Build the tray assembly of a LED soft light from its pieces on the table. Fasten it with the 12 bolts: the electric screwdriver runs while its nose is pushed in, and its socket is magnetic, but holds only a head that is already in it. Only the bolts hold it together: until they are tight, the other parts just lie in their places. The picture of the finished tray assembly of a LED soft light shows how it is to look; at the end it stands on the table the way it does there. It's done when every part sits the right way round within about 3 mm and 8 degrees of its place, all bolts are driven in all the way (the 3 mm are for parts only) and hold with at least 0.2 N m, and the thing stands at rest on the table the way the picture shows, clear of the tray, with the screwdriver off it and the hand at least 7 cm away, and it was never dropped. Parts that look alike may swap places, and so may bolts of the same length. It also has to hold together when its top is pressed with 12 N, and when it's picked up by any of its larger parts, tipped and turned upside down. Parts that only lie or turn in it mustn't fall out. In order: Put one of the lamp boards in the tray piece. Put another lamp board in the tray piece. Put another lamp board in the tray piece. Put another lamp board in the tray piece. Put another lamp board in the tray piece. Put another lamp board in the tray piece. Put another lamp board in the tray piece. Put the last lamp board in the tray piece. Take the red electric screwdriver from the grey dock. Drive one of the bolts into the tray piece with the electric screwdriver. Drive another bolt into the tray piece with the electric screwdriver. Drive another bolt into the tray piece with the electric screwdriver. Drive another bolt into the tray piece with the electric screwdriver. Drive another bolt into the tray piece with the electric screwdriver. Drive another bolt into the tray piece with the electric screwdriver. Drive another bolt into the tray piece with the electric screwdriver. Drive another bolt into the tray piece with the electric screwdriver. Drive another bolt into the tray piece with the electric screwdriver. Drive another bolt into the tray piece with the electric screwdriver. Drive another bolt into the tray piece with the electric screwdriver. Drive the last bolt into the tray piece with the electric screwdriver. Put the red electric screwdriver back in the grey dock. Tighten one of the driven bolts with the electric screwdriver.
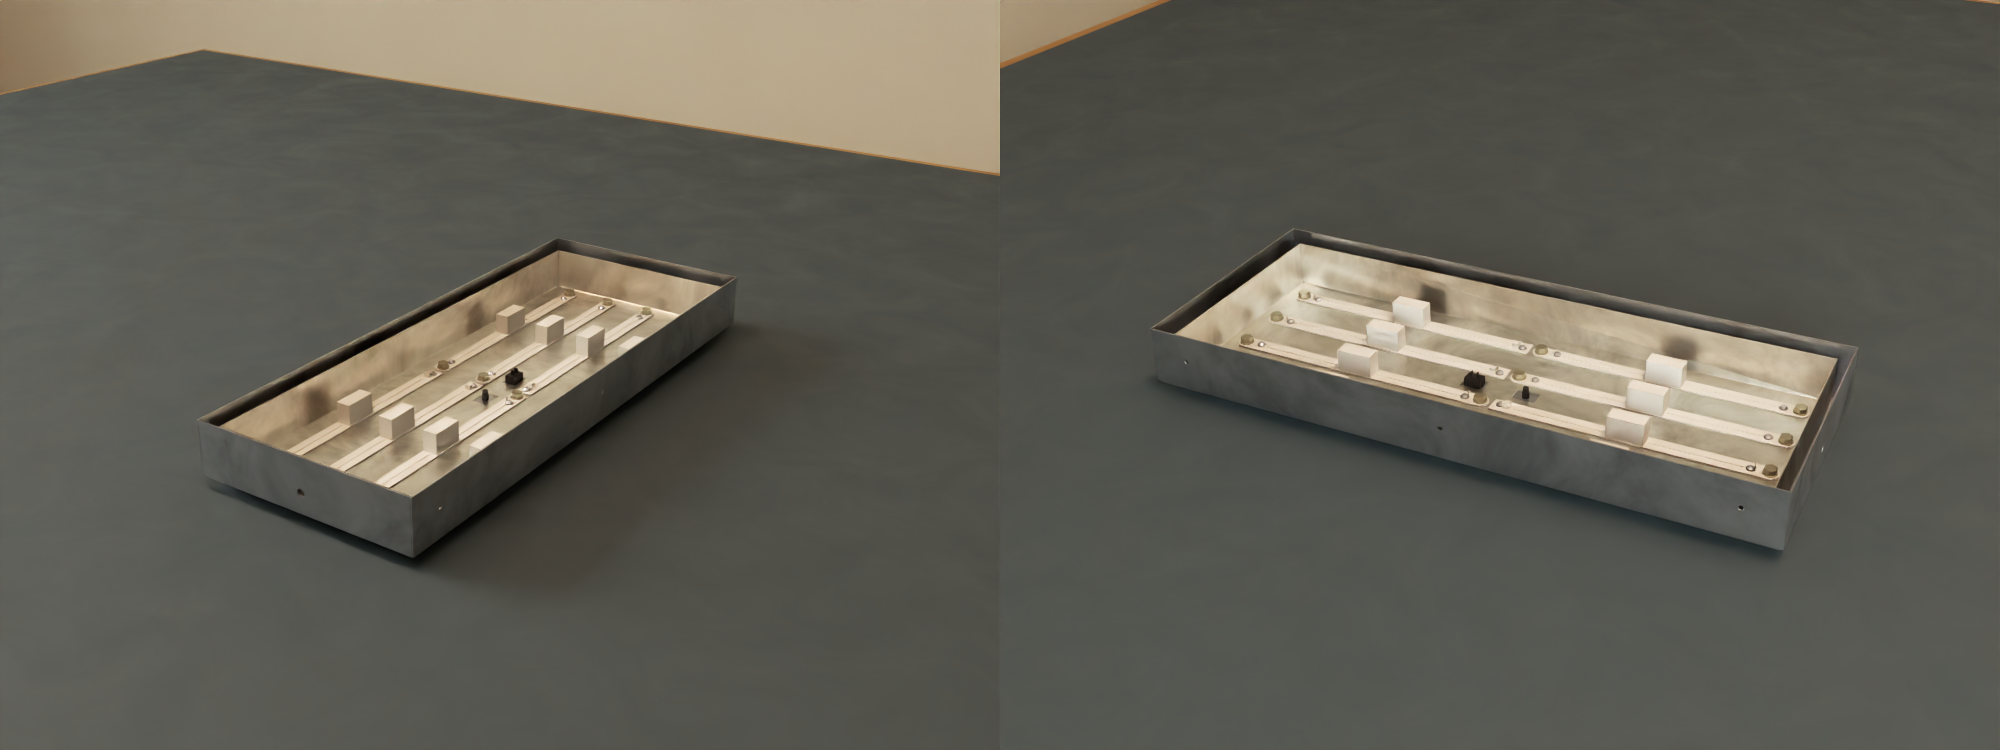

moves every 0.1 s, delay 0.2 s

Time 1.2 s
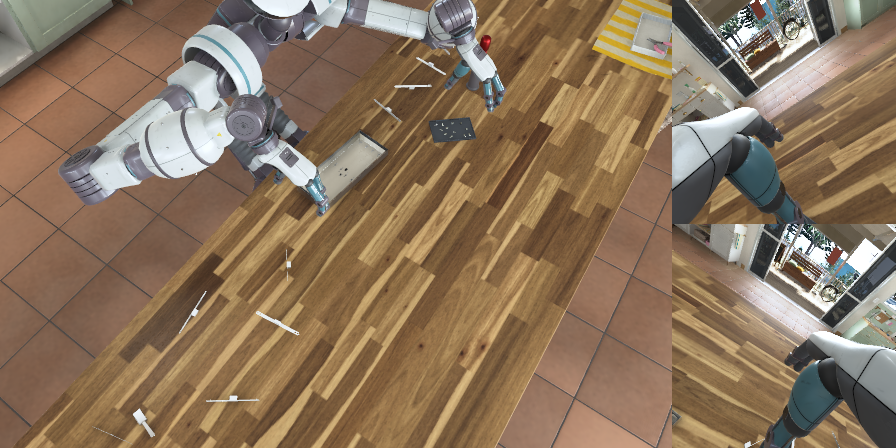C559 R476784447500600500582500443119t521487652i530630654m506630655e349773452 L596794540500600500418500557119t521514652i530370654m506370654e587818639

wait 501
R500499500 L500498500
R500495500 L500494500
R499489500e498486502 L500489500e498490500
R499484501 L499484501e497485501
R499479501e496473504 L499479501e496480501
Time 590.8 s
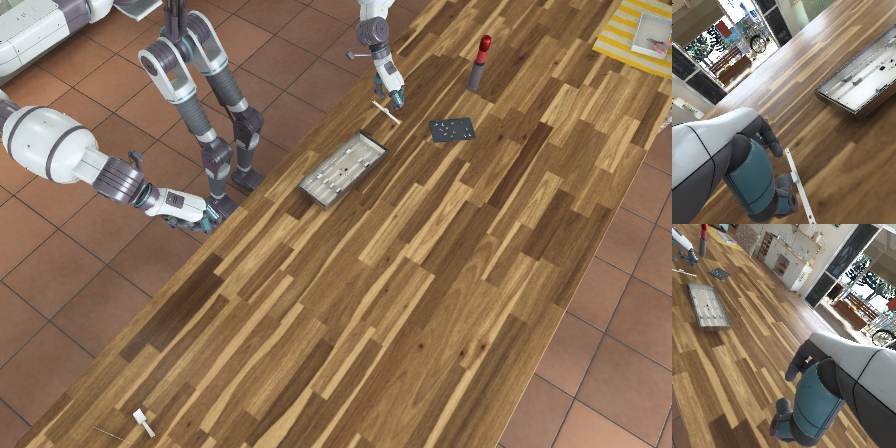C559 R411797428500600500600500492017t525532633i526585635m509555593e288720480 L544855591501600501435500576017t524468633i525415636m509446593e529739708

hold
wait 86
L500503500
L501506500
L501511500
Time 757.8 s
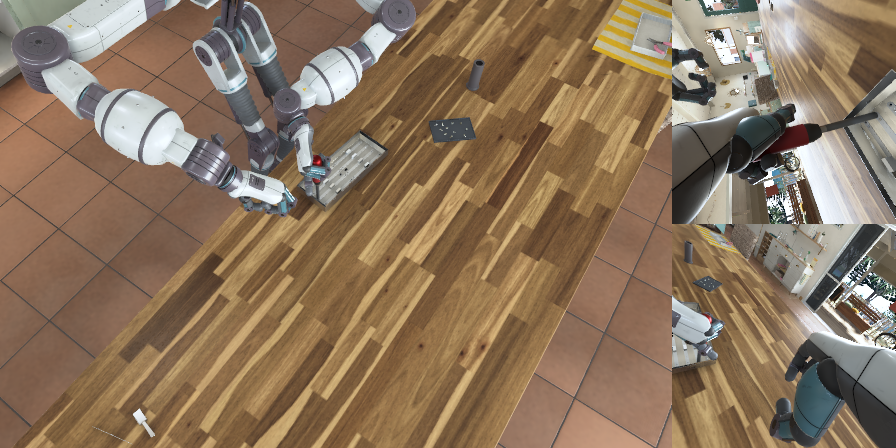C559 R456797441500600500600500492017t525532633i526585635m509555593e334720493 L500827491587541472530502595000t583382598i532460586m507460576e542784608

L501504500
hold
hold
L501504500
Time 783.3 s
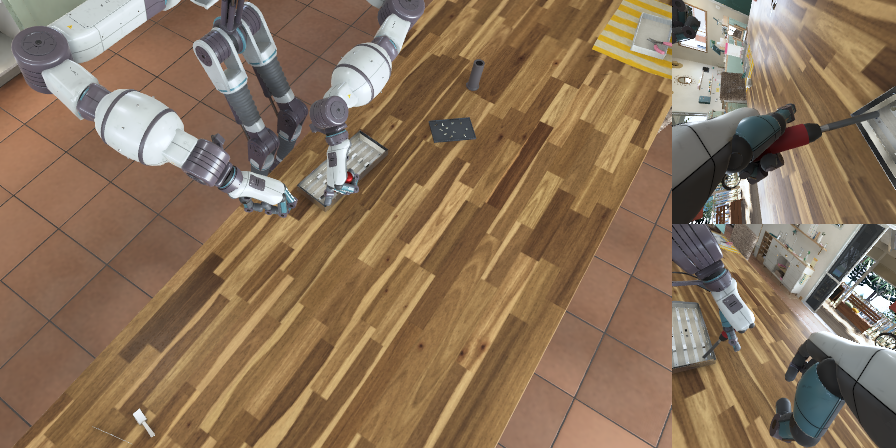C559 R456798440500600500600500492017t525532633i526585635m509555593e334719493 L516831480564576488533487594000t583382598i532460586m507460575e548775608

L524478518e521484515
L534481524503498501500
L540487526505497501500
L544493528507496502500
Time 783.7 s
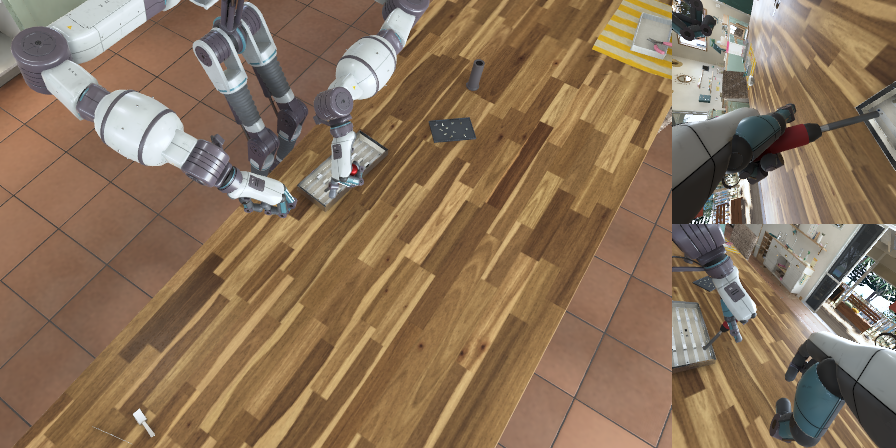C559 R456798440501600500600499492017t525532633i526585635m509555593e333719493 L521824483564576489532487594000t583382598i532460586m507460575e553771611

L546497529508495502500e520488524
L547501531509494503500
L548503532509492504500
L547505533508491505500e516493526
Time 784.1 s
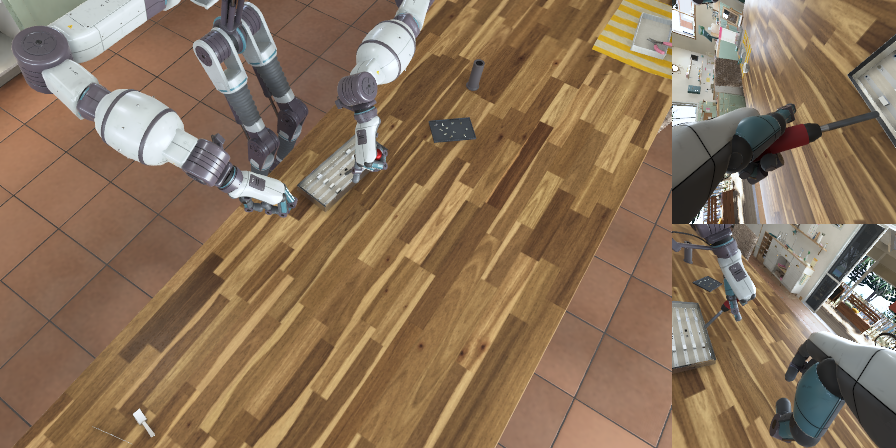C559 R456798440500600500600500492017t525532633i526585635m509555593e334719493 L538821495563577498528479594000t583382598i532460586m507460575e562766622

L545505533506491506500
L544506534505491506500
L544507534504491506500e512498531
L543507535503491507500
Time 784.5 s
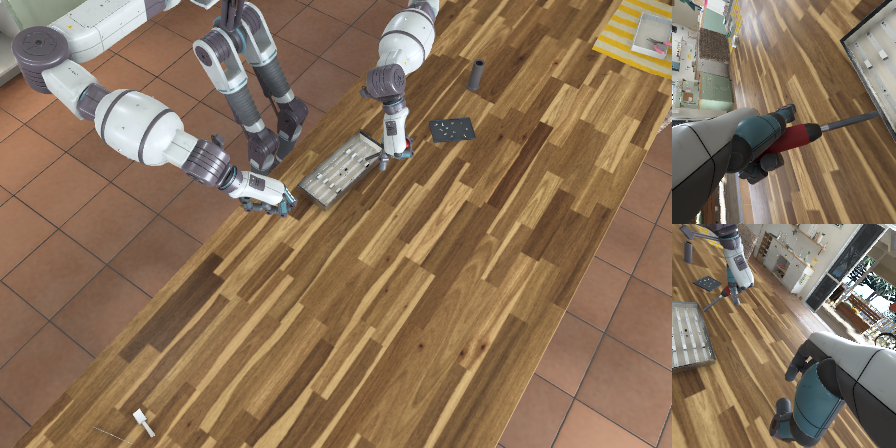C559 R456798440500600500600500492017t525532633i526585635m509555593e334720493 L557823509558580513519471594000t583382598i532460586m507460575e568764633

L542507536502491508500
L541509537501490508500e510501536
L541508537500490507500
L541508538499490507500
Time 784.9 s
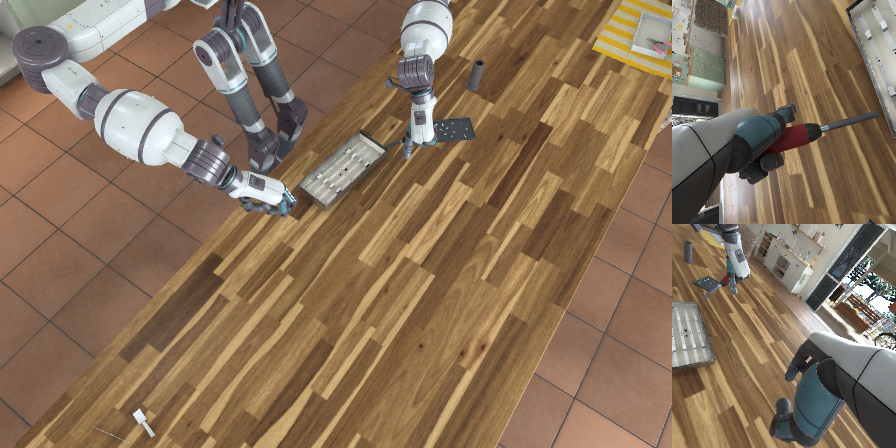C559 R456798440500600500600500492017t525532633i526585635m509555593e333719493 L575826525548585523510468594000t583382598i532460586m507460575e573764647

L540509540498490508500
L539509541496490508500e505502543
L538510542495490508500
L538511543494490508500
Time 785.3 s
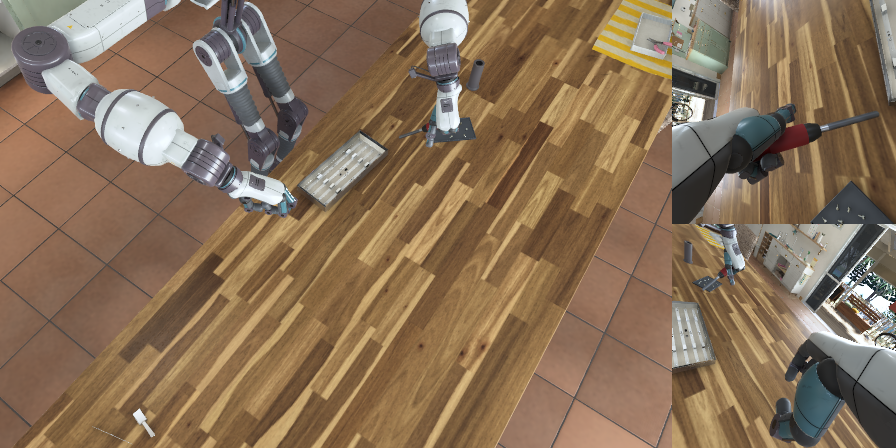C559 R456798440500600500600500492017t525532633i526585635m509555593e333719493 L591830541535589528499470595000t583382598i532460586m507460575e576765663

L538514544494490508500e498504546
L537514544493490507500
L536515543492491506500
L536518542493492505500e494503539
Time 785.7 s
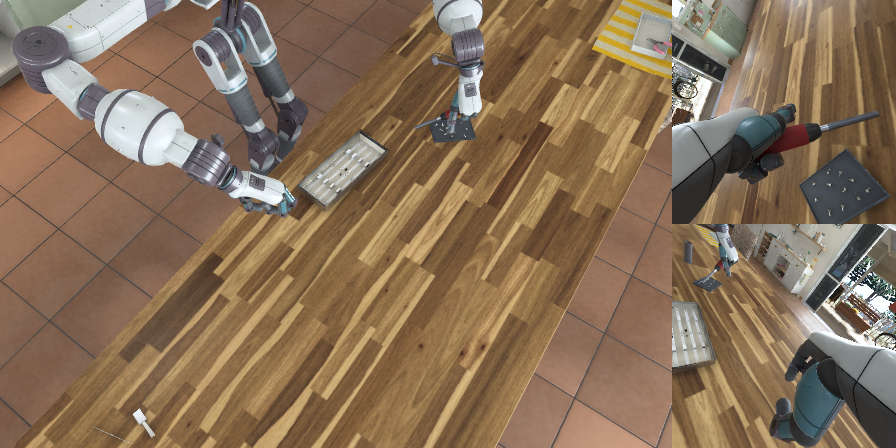C559 R456798440500600500600499492017t525532633i526585635m509555593e333720493 L606836559521594525488477597000t583382598i532460586m507460575e576766681

L537520540494493505500
L533523535495495504500
L527526529496496502500
L519525520497498501500
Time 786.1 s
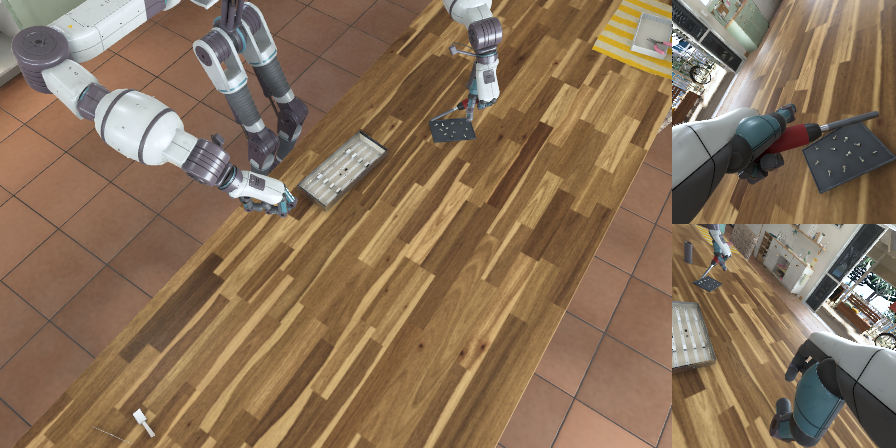C559 R456797441501600500600499492017t525532633i526585635m509555593e333719493 L621843576511598518478485596000t583382598i532460586m507460575e574768697

L512521511
L505515504
L501508501
L500503500
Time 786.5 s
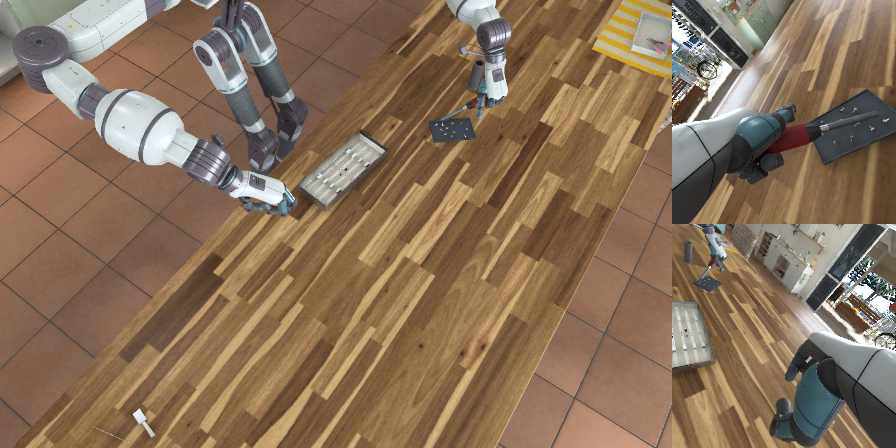C559 R457798441500600500600500492017t525532633i526585635m509555593e334720493 L630854585508599514475488596000t583382598i532460586m507460575e572772701

hold
hold
hold
hold
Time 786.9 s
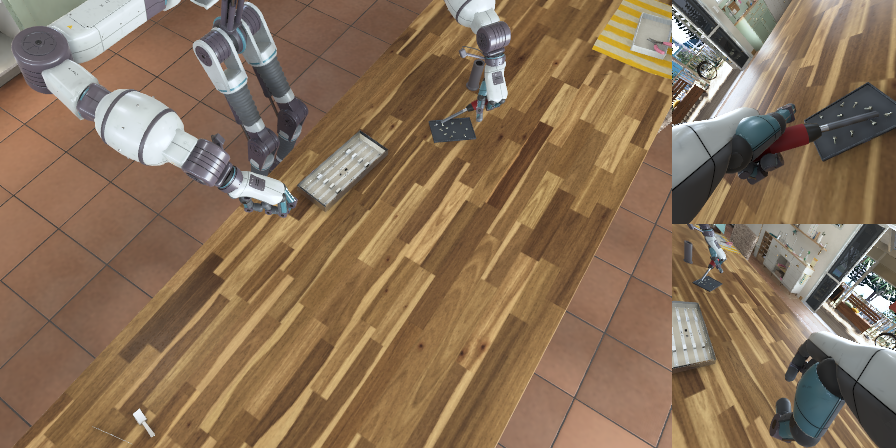C559 R456798440500600500600500492017t525532633i526585635m509555593e334719493 L631856585509599514475489596000t583382598i532460586m507460575e571773701

L499499500
hold
hold
hold
hold
hold
L500499500
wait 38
L499500501
L498502501e501498501
L497504501
L496505501
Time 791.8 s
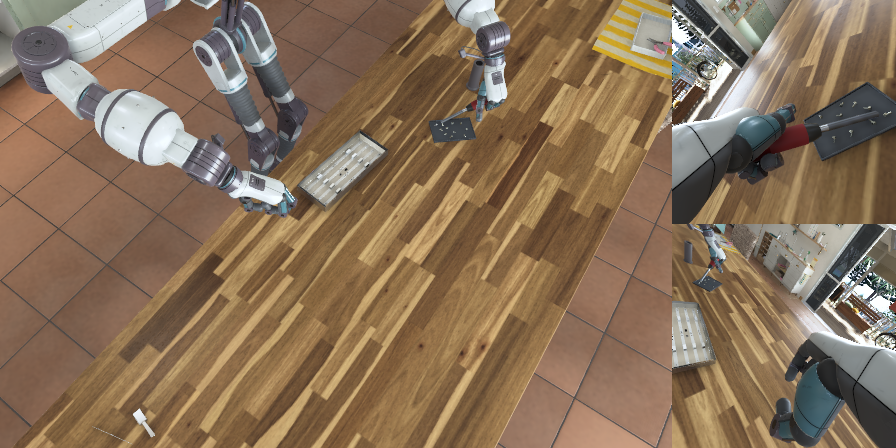C559 R456798440500600500600500492017t525532633i526585635m509555593e334720493 L630857586509599514475489596000t583382598i532460586m507460575e571773701

L495505501
L495504500
L495501499
L495500499
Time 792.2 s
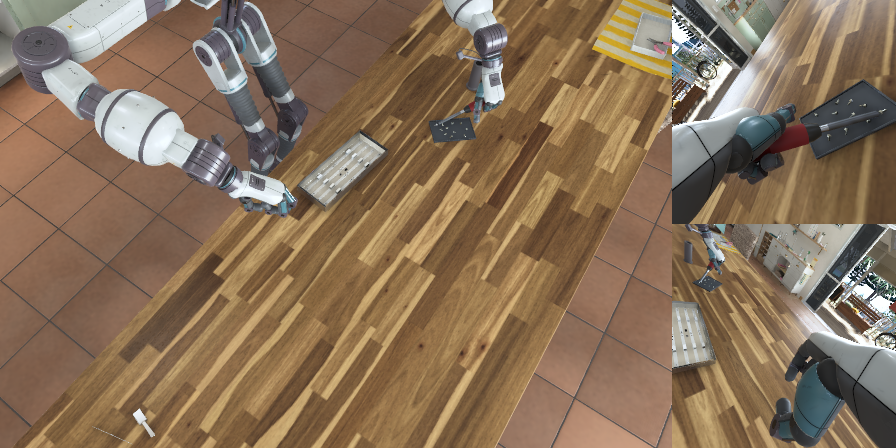C559 R456798440500600500600500492017t525532633i526585635m509555593e334720493 L629859586509599514475489596000t583382598i532460586m507460575e571773702

L496500499
L496500499
L496500499
L496500500
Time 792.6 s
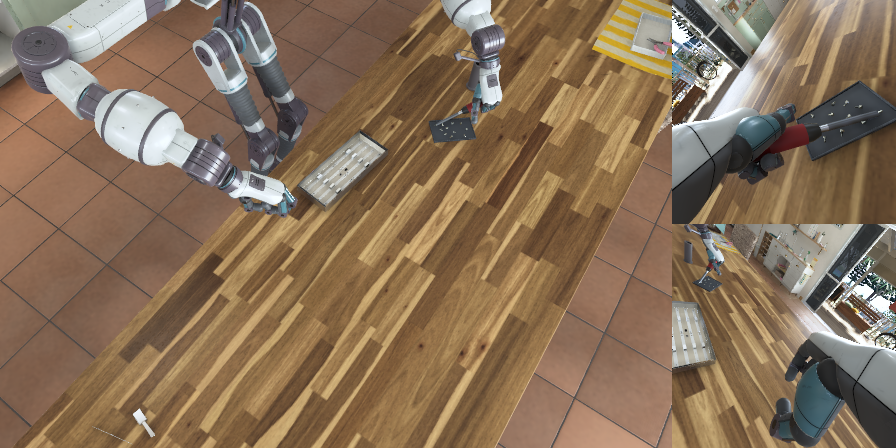C559 R456798440500600500600500492017t525532633i526585635m509555593e334720493 L627860586509599514475489596000t583382598i532460586m507460575e571773702

L496500500
L496500499
L496500499
L496500499
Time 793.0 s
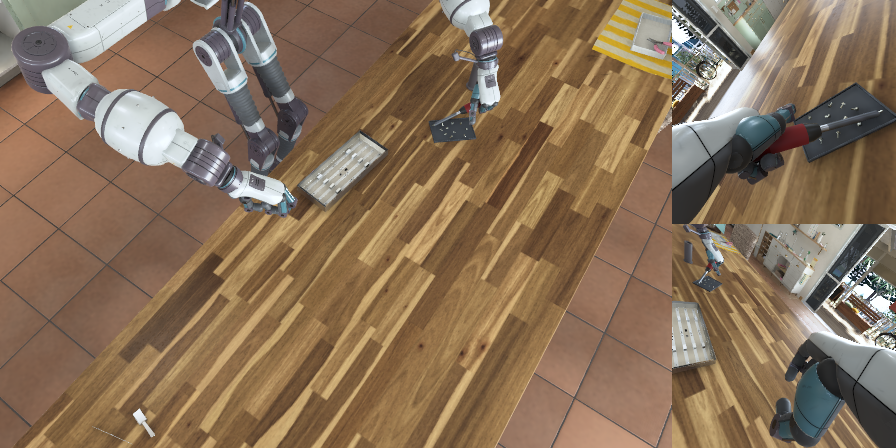C559 R456798440500600500600500492017t525532633i526585635m509555593e334720493 L625860585508599514475489596000t583382598i532460586m507460575e570774702

L497499500
L497499500
hold
L498499500
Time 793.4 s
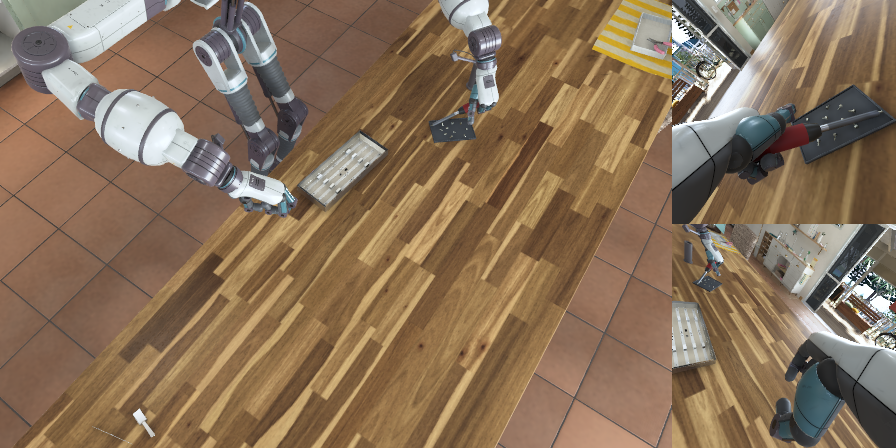C559 R456798440500600500600500492017t525532633i526585635m509555593e334720493 L624860585508599514475489596000t583382598i532460586m507460575e570774703

L498499499
L498498499
L499497499
L499497499
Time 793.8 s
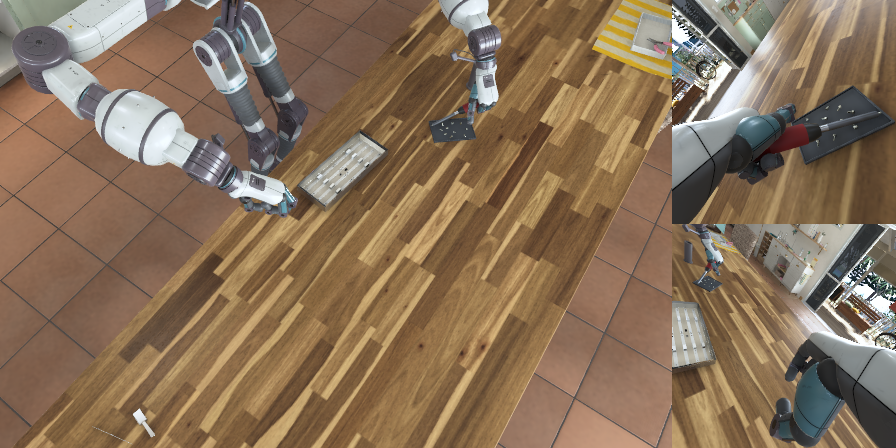C559 R457798441500600500600500492017t525532633i526585635m509555593e334720493 L624860585508599514475489596000t583382598i532460586m507460575e570774703

L501496499
L503494500
L505491501
L506489501
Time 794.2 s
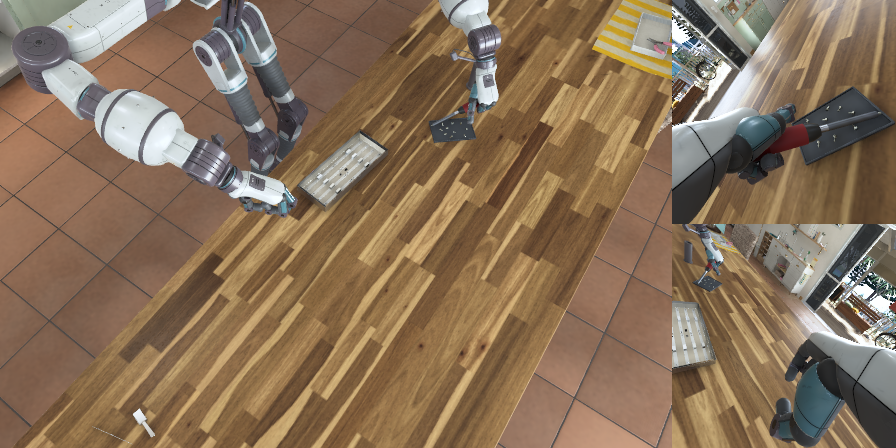C559 R456798440500600500600500492017t525532633i526585635m509555593e334720493 L624859585508599514475489596000t583382598i532460586m507460575e570774703

L506490501
L505493501
L502496501
hold
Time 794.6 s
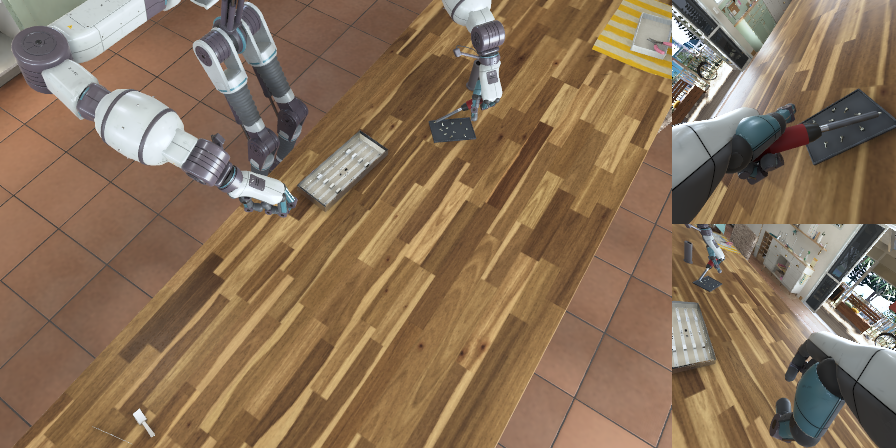C559 R456798440500600500600500492017t525532633i526585635m509555593e333720493 L626855585509599514475489596000t583382598i532460586m507460575e571772703

hold
L500499500
hold
hold
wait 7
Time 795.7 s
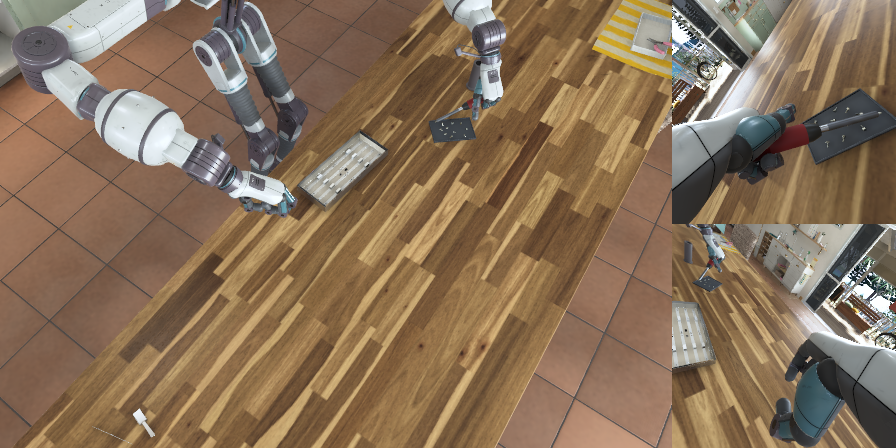C559 R456798440500600500600500492017t525532633i526585635m509555593e334720493 L627854585509599514475489596000t583382598i532460586m507460575e571772703

hold
hold
hold
hold
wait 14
